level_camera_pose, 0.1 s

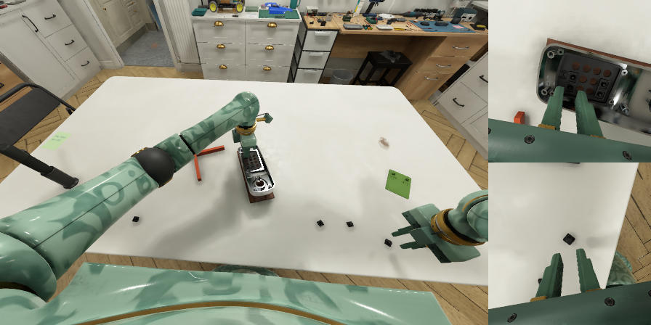R 432 485 79, 0 100 0, 24 0 -97, 20. L 6 499 396, 0 100 0, 23 0 -97, 18. Base. Camera 1311, 0 82 57, 100 0 0
R608621270500600500524500403020 L501625349500600500523500403018 B500500500

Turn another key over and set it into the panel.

R609624270500600500539500408020
